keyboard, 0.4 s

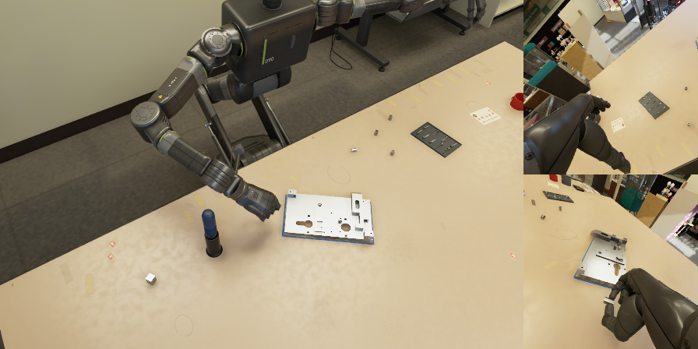R 7 1011 712, 8 97 24, 95 0 -31, 1, tips 18 34 106, 19 56 108, 7 44 68, -10 41 61, -21 40 55. L 621 689 1244, 0 100 0, -54 0 84, 96, tips 15 12 123, 21 -106 124, 4 -106 125, -13 -107 122, -28 -104 102. Base. Camera 1057, 0 77 64, 100 0 0

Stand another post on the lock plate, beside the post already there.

R> d39 r21 s14 k14 e2 j5 x1
